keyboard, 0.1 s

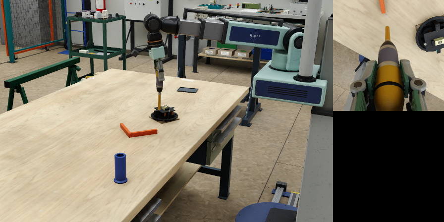R -18 470 1754, 15 99 5, -27 -1 96, 30. Base. Camera 1488, 1 34 94, 100 -2 0

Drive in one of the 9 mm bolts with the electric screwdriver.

> d5 w21 x30
